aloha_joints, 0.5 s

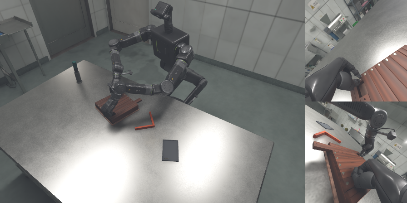R joints 82 24 -88 91 46 -32 35, 572 75 36, 22 28 -93, 60 71 36, 0, tips 34 68 98, 21 43 63, 5 40 64, -10 38 59, -22 37 55. L joints 74 23 -47 61 35 -73 31, 720 221 57, 0 0 -100, -100 -9 0, 0, tips 11 -38 125, 21 -52 126, 7 -45 70, -10 -41 62, -22 -41 56. Torso joints 189. Base. Camera 1042 1152 1059, -43 -59 -68, -81 59 1
[1.295, 0.395, -0.817, 1.068, 0.606, -1.271, 0.532, 0.00, 0.011, -0.038, 0.125, 0.021, -0.052, 0.126, 0.007, -0.045, 0.070, -0.010, -0.041, 0.062, -0.022, -0.041, 0.056, 1.428, 0.415, -1.543, 1.596, 0.797, -0.555, 0.617, 0.00, 0.034, 0.068, 0.098, 0.021, 0.043, 0.063, 0.005, 0.040, 0.064, -0.010, 0.038, 0.059, -0.022, 0.037, 0.055, 0.189, 0.000, 0.000, 0.000]

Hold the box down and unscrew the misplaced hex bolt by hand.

[1.298, 0.394, -0.816, 1.067, 0.607, -1.272, 0.531, 0.00, 0.019, -0.047, 0.122, 0.018, -0.045, 0.122, 0.007, -0.045, 0.069, -0.010, -0.041, 0.063, -0.021, -0.041, 0.056, 1.403, 0.410, -1.551, 1.584, 0.759, -0.557, 0.622, 0.00, 0.032, 0.056, 0.108, 0.021, 0.042, 0.064, 0.005, 0.040, 0.064, -0.010, 0.038, 0.059, -0.022, 0.037, 0.055, 0.189, 0.000, 0.000, 0.000]
